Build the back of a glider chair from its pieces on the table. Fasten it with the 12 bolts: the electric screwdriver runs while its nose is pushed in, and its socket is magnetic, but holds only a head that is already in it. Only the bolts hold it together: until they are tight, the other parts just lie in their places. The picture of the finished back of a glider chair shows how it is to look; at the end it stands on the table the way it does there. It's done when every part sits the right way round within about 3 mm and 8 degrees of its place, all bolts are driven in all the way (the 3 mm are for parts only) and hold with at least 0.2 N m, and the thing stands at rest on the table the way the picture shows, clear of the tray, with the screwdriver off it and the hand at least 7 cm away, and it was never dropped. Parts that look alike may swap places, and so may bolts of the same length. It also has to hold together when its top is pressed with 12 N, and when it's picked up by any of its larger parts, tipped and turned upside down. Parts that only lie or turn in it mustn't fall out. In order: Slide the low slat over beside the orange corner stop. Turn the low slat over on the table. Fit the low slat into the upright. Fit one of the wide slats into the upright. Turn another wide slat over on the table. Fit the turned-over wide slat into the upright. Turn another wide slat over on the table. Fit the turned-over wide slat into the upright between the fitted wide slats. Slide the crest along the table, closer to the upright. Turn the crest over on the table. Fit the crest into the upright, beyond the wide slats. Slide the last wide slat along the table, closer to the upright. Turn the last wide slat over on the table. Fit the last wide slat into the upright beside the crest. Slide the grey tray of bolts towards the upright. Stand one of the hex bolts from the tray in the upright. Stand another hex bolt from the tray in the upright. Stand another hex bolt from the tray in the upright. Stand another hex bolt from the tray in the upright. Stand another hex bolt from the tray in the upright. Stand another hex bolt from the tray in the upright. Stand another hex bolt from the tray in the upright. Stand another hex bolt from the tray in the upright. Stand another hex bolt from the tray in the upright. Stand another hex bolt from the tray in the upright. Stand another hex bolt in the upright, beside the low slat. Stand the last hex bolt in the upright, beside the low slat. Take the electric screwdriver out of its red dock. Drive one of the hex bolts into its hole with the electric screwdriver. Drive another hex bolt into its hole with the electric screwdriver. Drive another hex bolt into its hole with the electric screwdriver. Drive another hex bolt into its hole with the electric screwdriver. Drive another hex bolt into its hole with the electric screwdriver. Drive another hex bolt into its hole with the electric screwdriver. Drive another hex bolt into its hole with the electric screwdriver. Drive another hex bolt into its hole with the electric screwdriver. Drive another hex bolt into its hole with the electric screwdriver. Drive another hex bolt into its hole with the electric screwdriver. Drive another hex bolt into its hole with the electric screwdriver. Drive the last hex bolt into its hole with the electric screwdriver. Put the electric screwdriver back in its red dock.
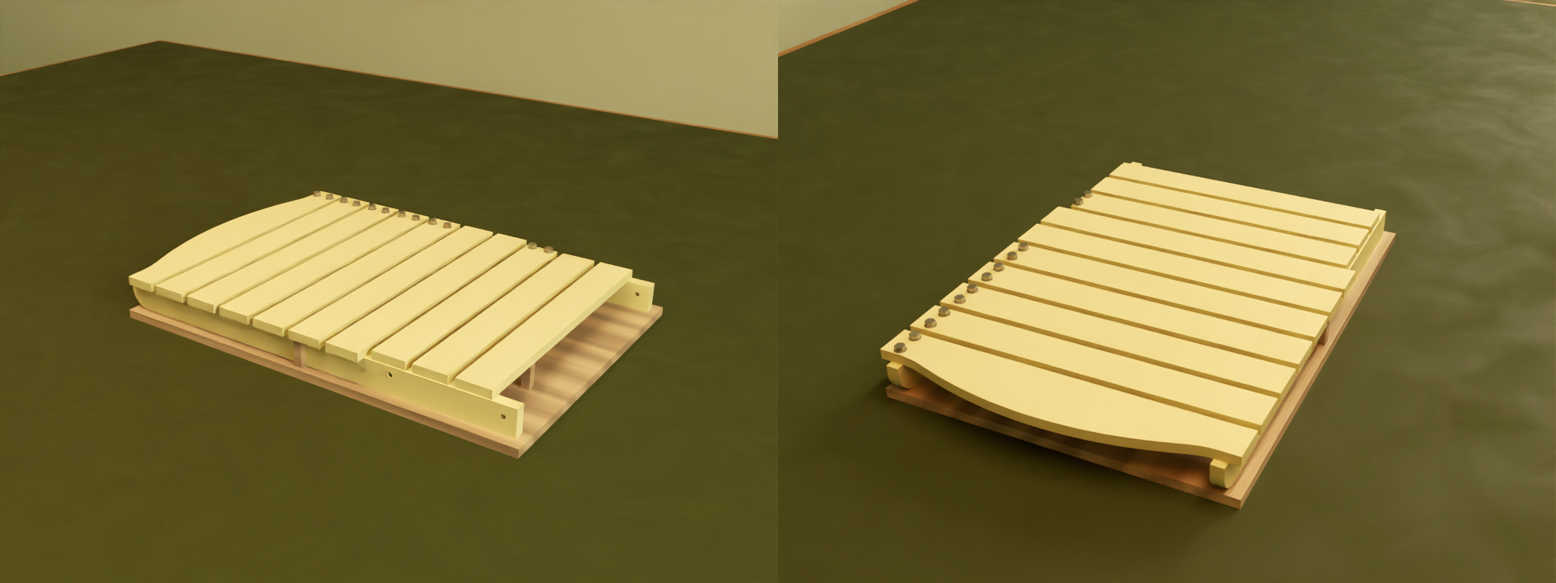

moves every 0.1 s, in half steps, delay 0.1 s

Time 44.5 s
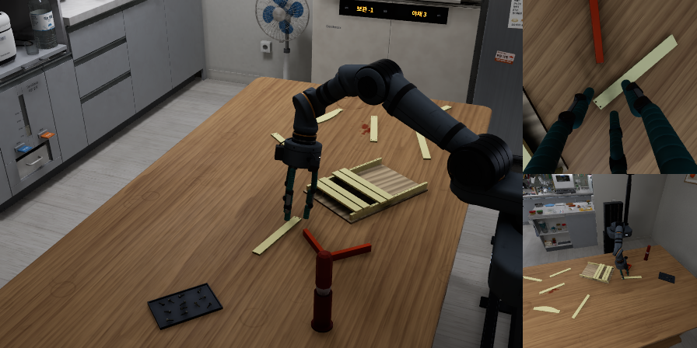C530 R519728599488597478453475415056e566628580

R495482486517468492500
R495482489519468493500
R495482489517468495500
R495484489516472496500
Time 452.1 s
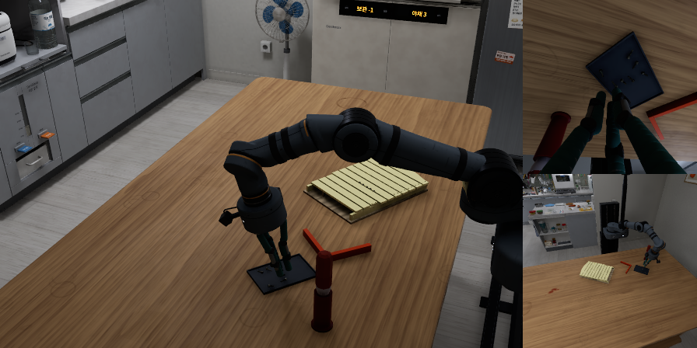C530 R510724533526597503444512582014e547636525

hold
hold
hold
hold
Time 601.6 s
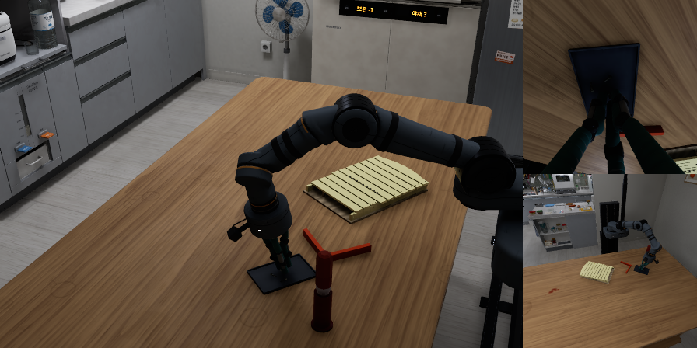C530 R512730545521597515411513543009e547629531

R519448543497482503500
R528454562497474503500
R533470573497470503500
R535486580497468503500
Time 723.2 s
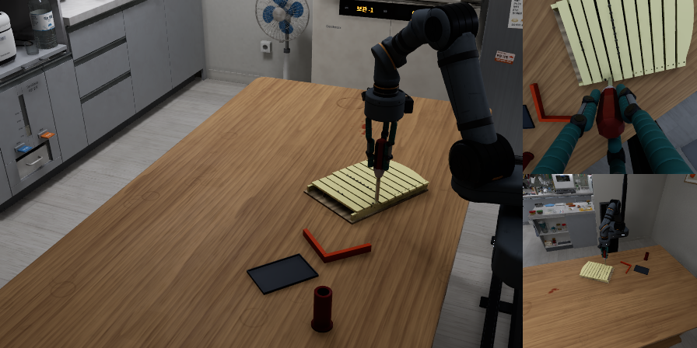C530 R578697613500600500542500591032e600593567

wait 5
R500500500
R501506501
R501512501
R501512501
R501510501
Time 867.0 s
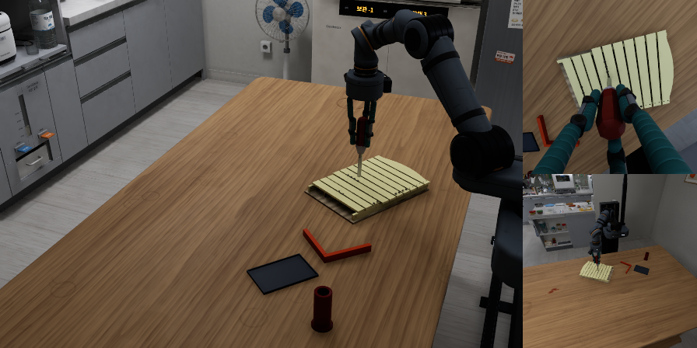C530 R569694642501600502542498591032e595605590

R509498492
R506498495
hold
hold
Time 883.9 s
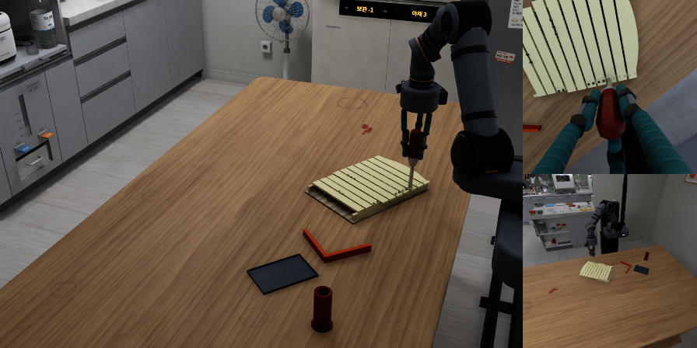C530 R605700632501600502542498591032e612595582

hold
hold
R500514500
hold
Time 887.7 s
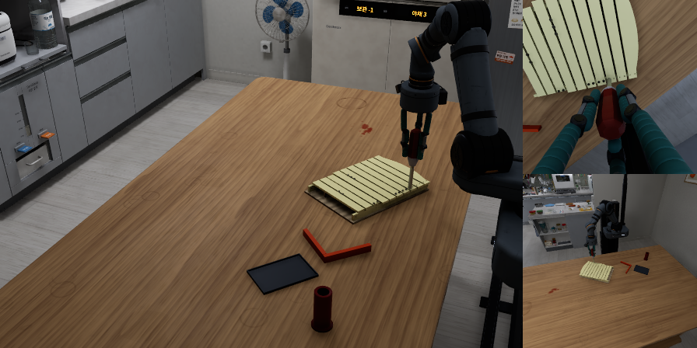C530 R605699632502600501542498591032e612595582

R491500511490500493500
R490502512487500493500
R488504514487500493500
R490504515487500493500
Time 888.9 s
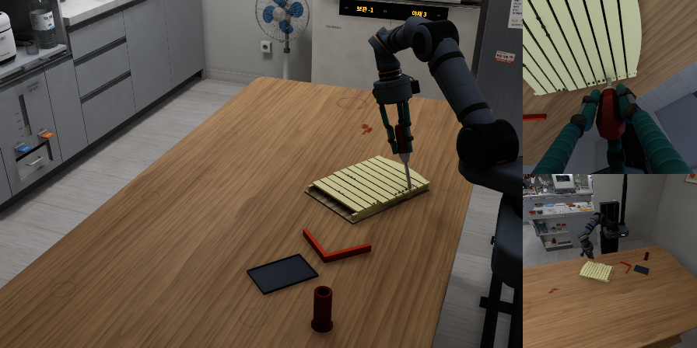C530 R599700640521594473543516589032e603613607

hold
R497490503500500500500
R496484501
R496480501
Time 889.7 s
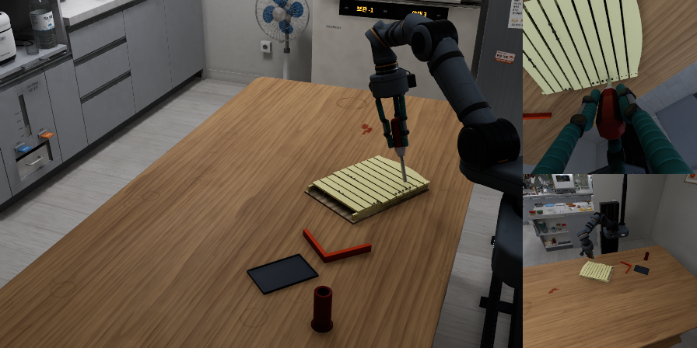C530 R594696642519595476543514589032e603613607

R425494502522498515500
R419496505524500516500
R419496508524500516500
R433498508519500515500
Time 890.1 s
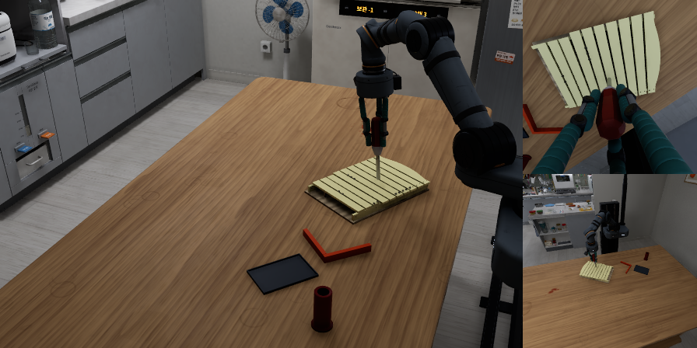C530 R578695643508599492542504591032e598608598

R447502506515500510500
R470504503510500507500
R487504501
R499502501
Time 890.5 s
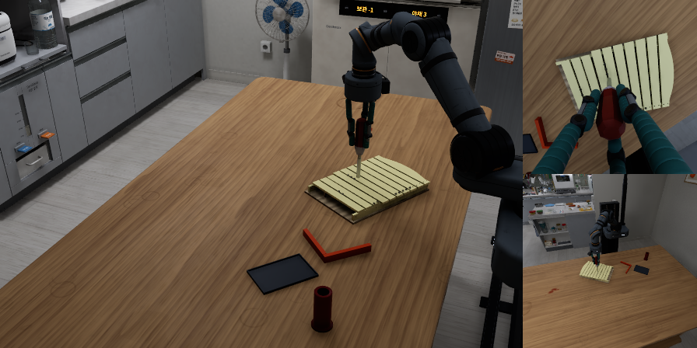C530 R568696644501600501541498591032e594607592

hold
hold
hold
hold
hold
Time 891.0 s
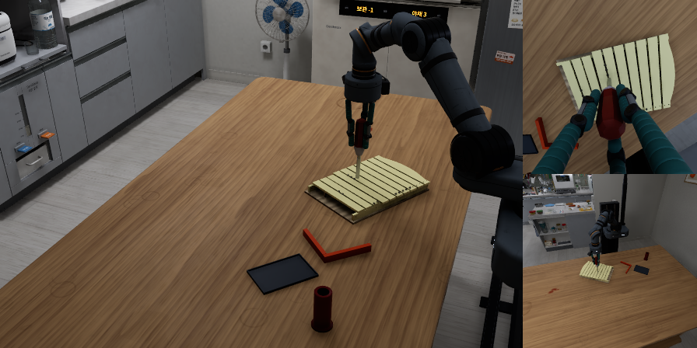C530 R568697644501600501541498591032e594607592

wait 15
R499498501
R497498503
R496500504
R494502505
R493502507
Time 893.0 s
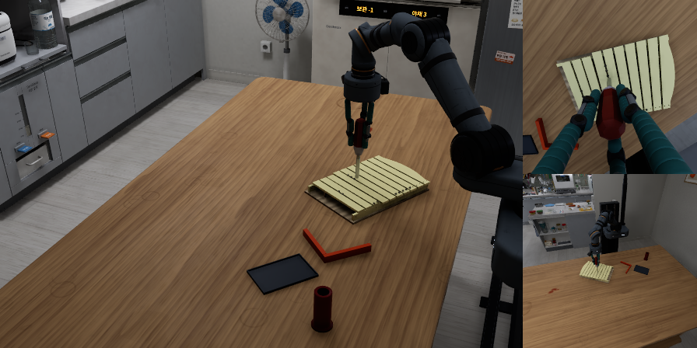C530 R568697645501600501541498591032e594608593

R493502507
R496502504
R499502501
R500504500
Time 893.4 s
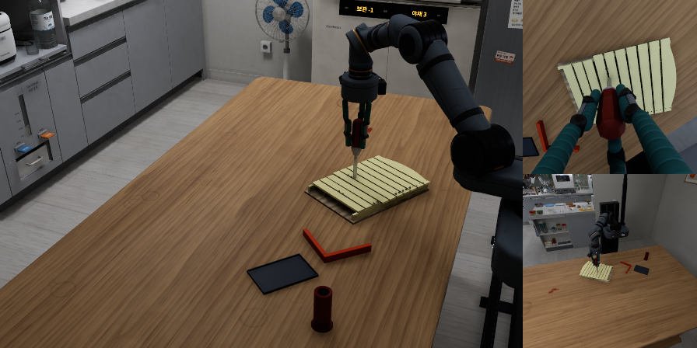C530 R566698646501600501541498591032e593609595

R501506499
R500506500
R500506500
R500508500
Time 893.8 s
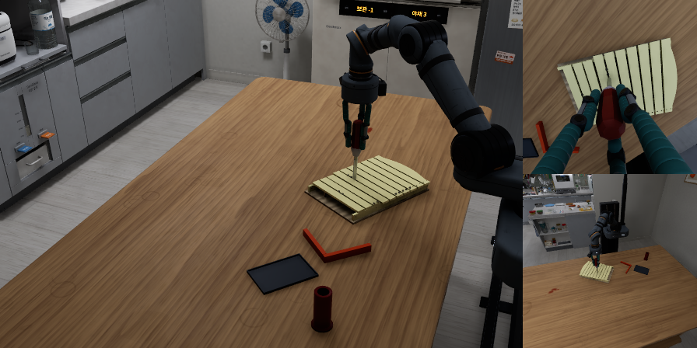C530 R566698646501600501541498591032e593609595

R500510500
hold
R500508500
hold
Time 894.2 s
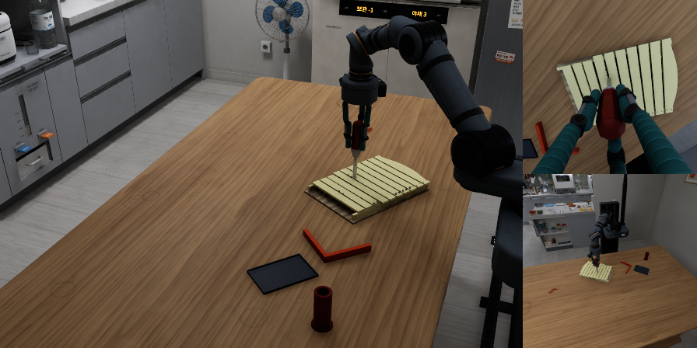C530 R566699646501600502541498591032e593610595

hold
hold
hold
hold
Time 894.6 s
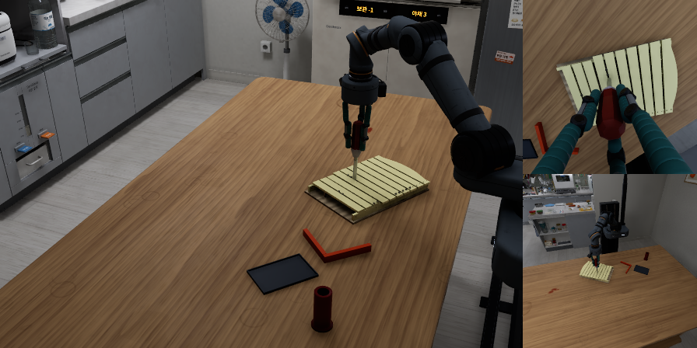C530 R566699646501600502541498591032e593610595

hold
hold
hold
R499504499
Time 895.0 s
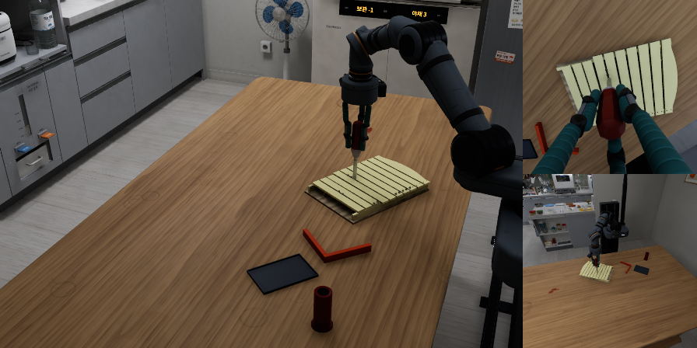C530 R566699646501600502541498591032e593610595

R499500499
R499496499
R500490500
R500480500
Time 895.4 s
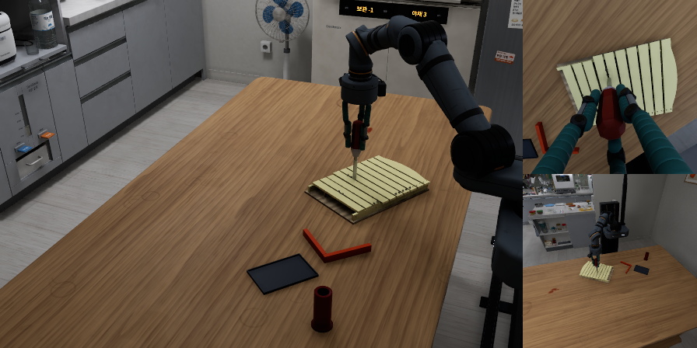C530 R566699646501600502541498591032e592610595

R503472500
R509470497
R517472495
R536482488
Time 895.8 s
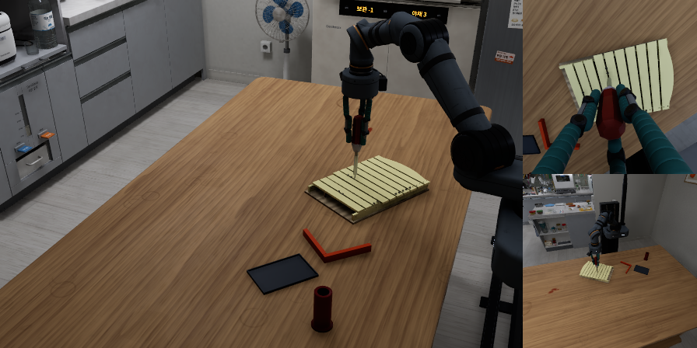C530 R567694646501600501541498591032e594608594

R553490483
R568496479
R576498478
R578500478
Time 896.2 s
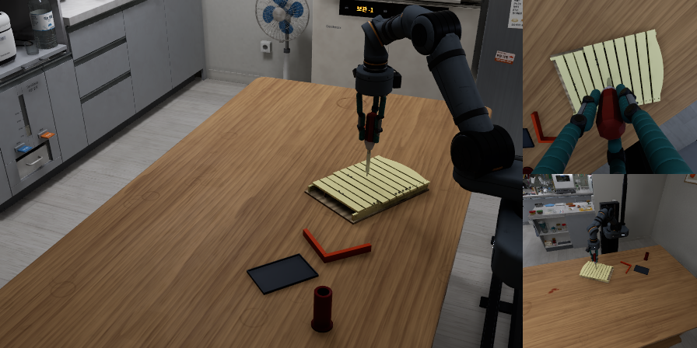C530 R577692643501600502541498591032e600602589

R578500481
R578500481
R574500479
R564502481
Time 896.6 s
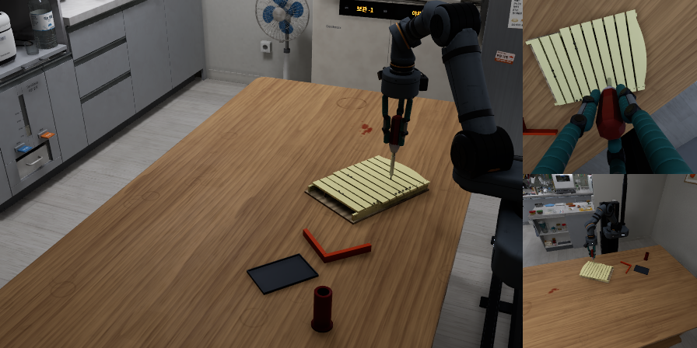C530 R594692638500600502541498591032e608596584

R553504486
R533504491
R516504496
R506502497
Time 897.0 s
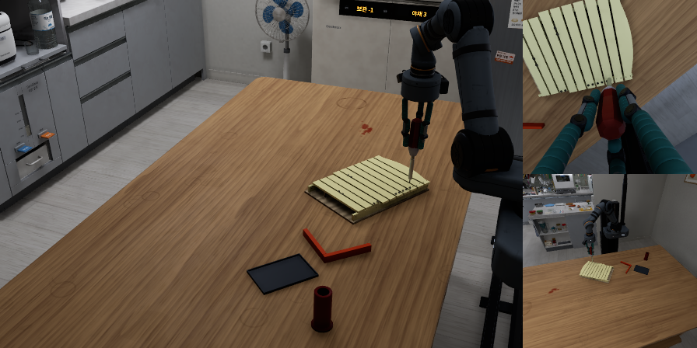C530 R606693635501600502541498591032e613593582

hold
hold
hold
hold
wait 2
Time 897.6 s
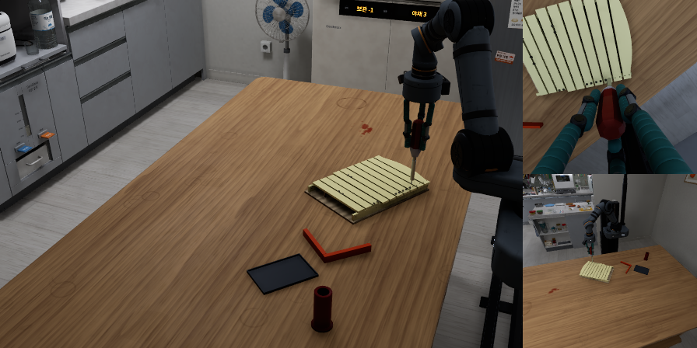C530 R606694635501600501541498591032e613593582

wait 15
R501500499
R503502497
R504502496
R504502496
R503502497
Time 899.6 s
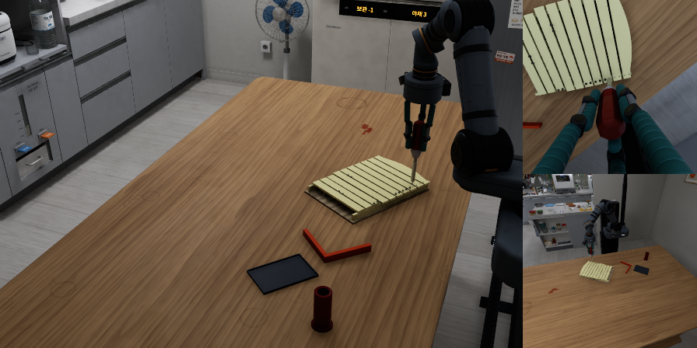C530 R607694635501600501541498591032e613593582

R501504499
R501504499
R501502499
R500502500
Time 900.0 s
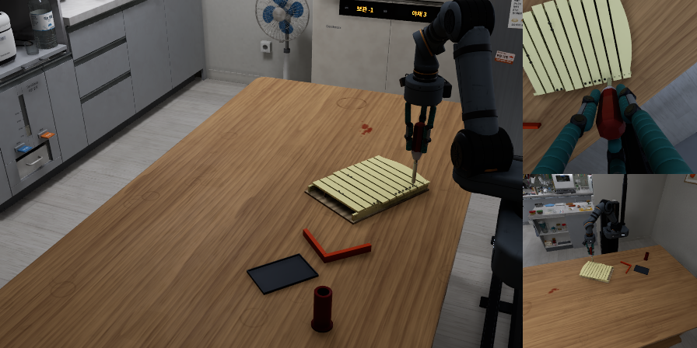C530 R607696634501600501541498591032e614594582

R500504500
R500504500
R500502500
R500500500
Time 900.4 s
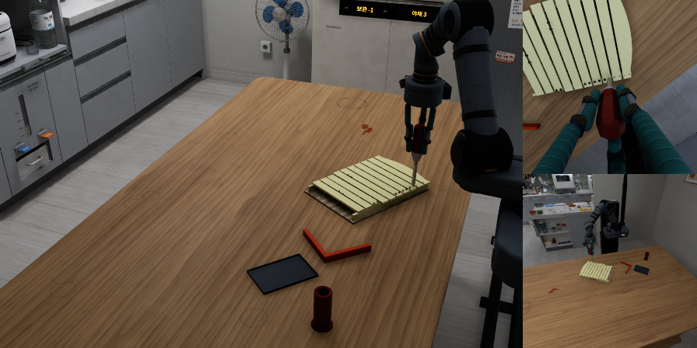C530 R607697634501600501541498591032e613594582

R500502500
R501502499
R501502499
R500502500
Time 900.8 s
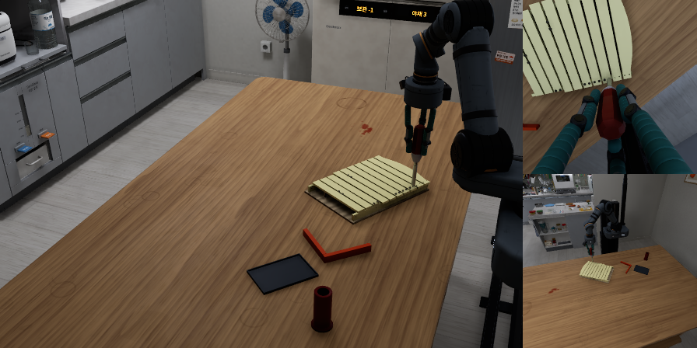C530 R607697634501600501541498591032e613594582

R500504500
R500498500
hold
hold
hold
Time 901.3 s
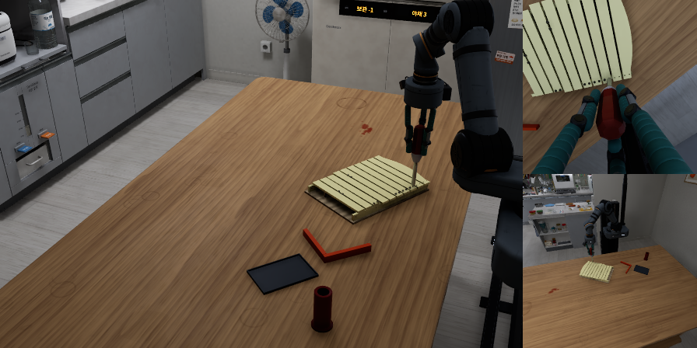C530 R607698634501600501541498591032e613594582

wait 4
R500500500
R500506500
R500510500
R500512500
R500512500
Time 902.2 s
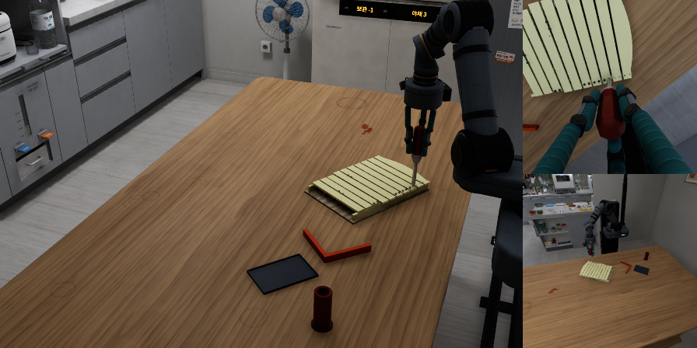C530 R607698634501600501541498591032e613594583

hold
R500510500
R500512500
hold
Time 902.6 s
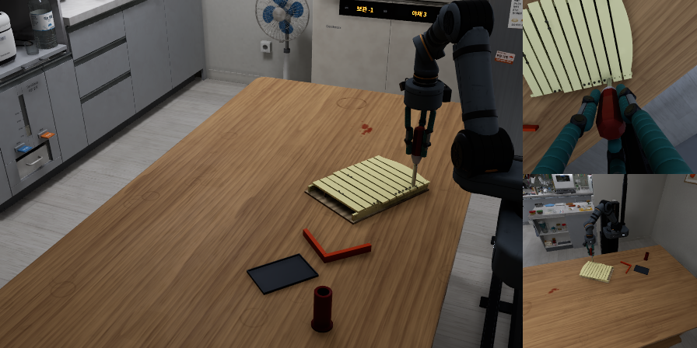C530 R607699634501600501541498591032e613595583

R500514500
hold
hold
hold
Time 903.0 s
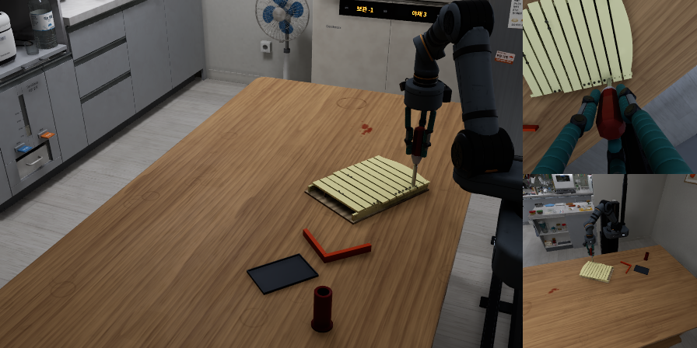C530 R608699634501600502541498591032e613595583

hold
hold
hold
hold
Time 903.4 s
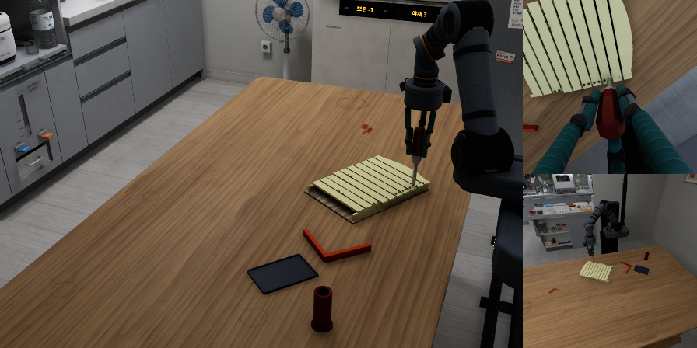C530 R607699634501600502541498591032e613595583

R500514500
hold
hold
hold
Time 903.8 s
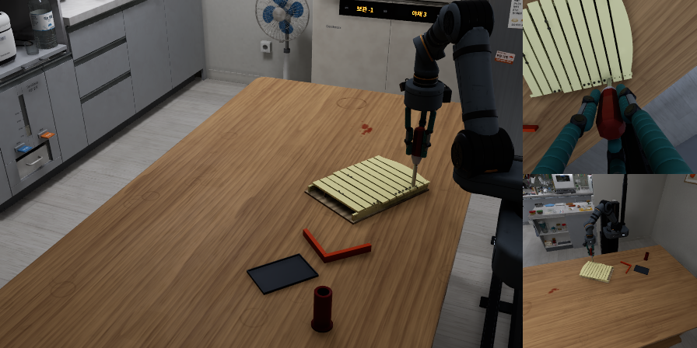C530 R608699634501600502541498591032e613595583

hold
hold
hold
hold
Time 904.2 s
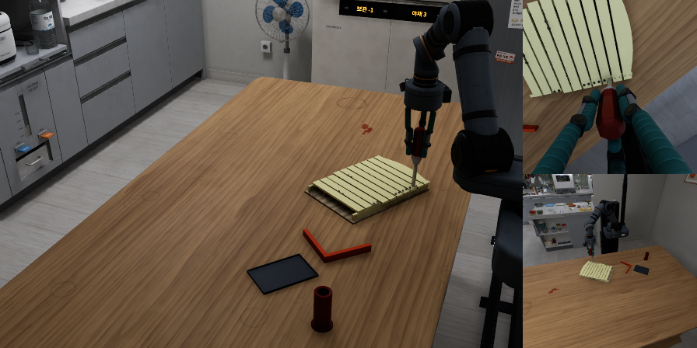C530 R608699634501600502541498591032e613595583

hold
hold
hold
R500512500
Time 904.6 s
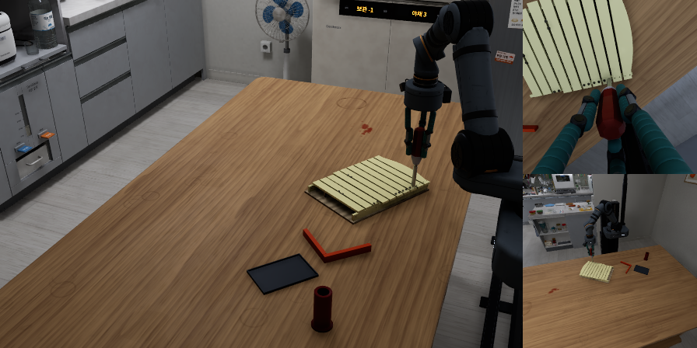C530 R608699634501600502541498591032e613595583

hold
R500514500
hold
hold
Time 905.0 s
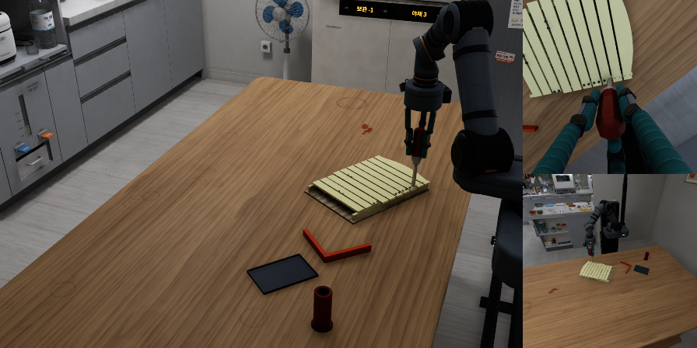C530 R608699634501600502541498591032e613595583

hold
hold
hold
R500514500
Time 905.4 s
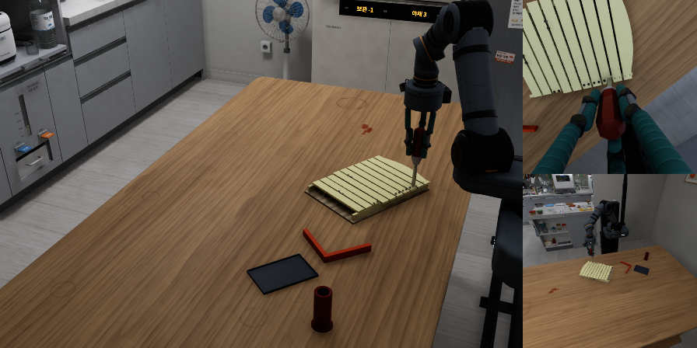C530 R608699634501600502541498591032e613595583

hold
hold
hold
hold
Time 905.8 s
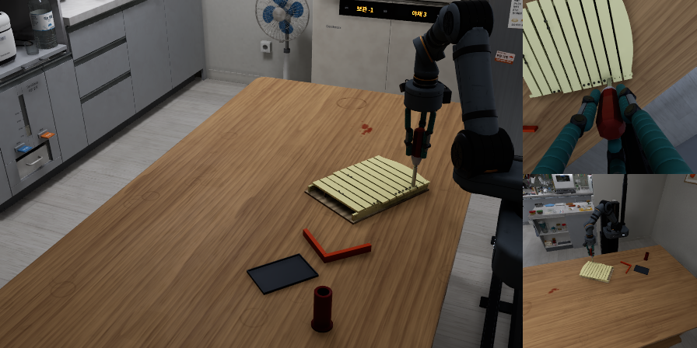C530 R608700634501600502541498591032e613595583

hold
R500514500
hold
hold
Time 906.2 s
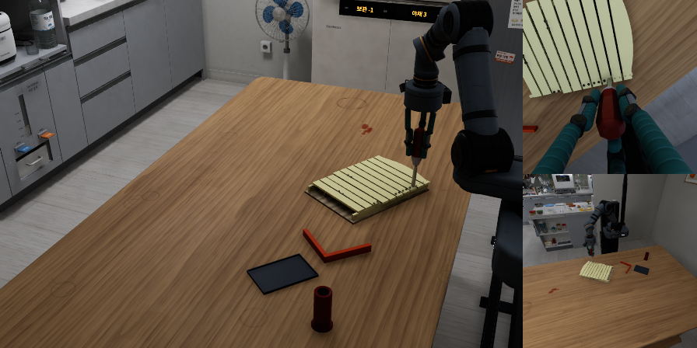C530 R608700634501600502541498591032e613595583

hold
hold
hold
R500514500
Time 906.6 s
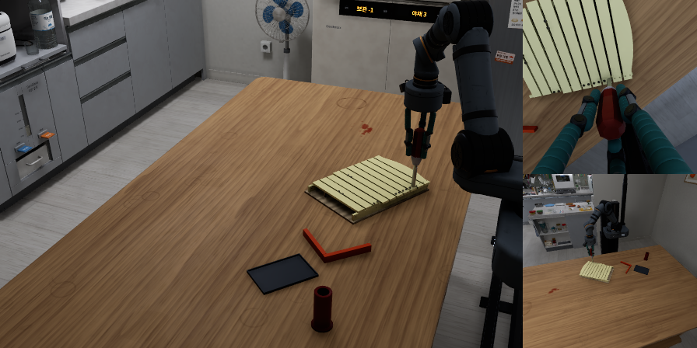C530 R607700634501600502541498591032e613595583

hold
hold
hold
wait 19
R500512500
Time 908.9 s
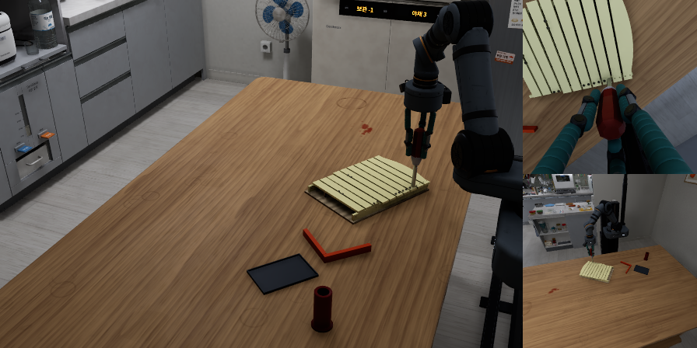C530 R607700634501600502541498591032e613595583

R500508500
R499504501
R497500503499500499500
R496498507496500496500
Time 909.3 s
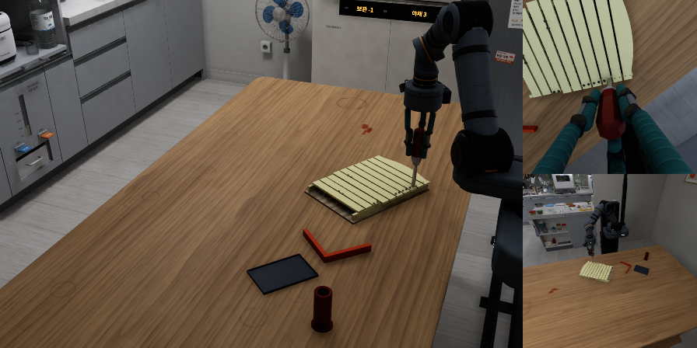C530 R607700634501600501541498591032e613595583

R495498510493500496500
R493500513490502493500
R491502517489500491500
R490500518489500491500
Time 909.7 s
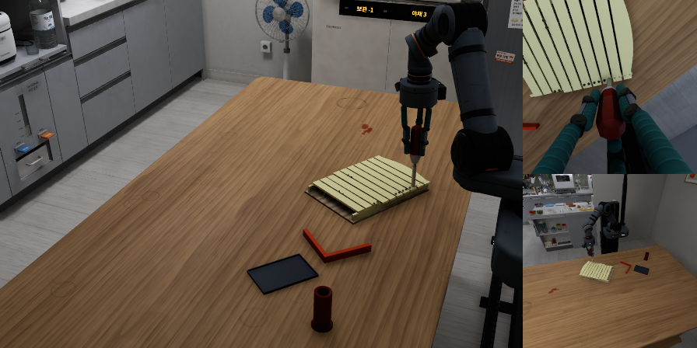C530 R606699636505600495542502591032e611597588

R491500517489500491500
R491502517489500491500
R490502515489500491500
R490502515489500491500
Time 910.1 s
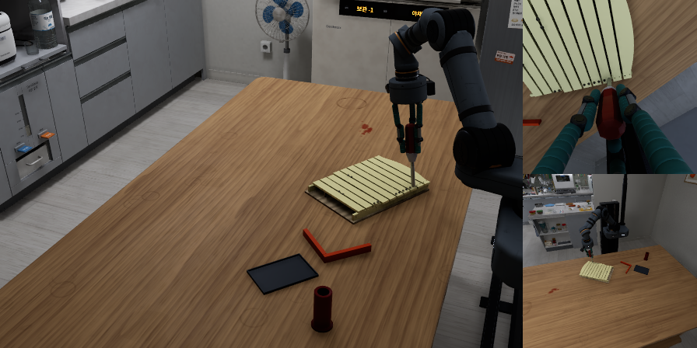C530 R604699639513598484542509590032e608604598

R490504512489500491500
R491502511492500494500
R494500508493500496500
R497498506496500498500
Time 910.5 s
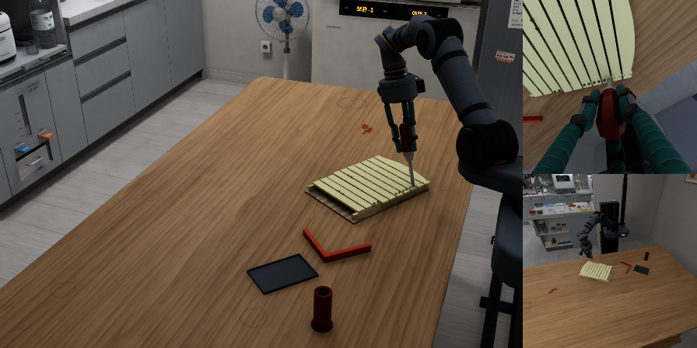C530 R602700642520595475543514589032e605612607

R497496503497500500500
R497494503499500499500
R497490500499500499500
R497484500
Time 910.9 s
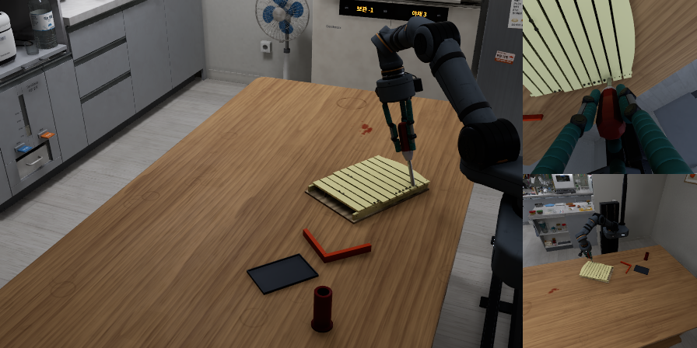C530 R601700643522594473543516589032e605614610

R497480500
R487480501501500501500
R474482502504500504500
R453486503511500509500
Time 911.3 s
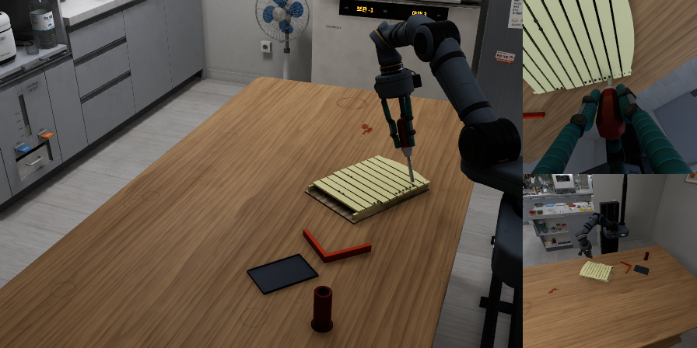C530 R600697643522594474543515589032e605613609

R436490505517500512500
R423494506518500513500
R416496508519500515500
R418496509522500515500
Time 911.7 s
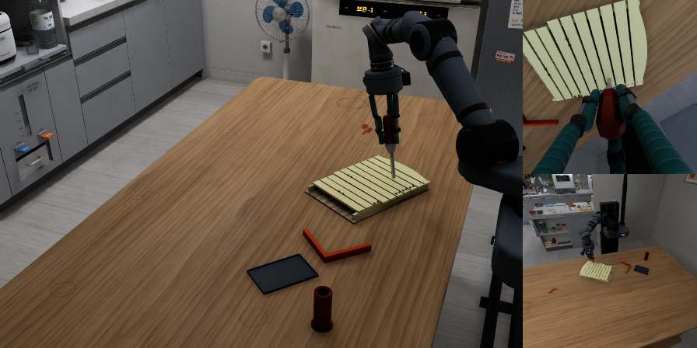C530 R587695644514598483542509590032e600611604

R421496506522500515500
R433500505517500512500
R447504506512500510500
R469506505508500506500
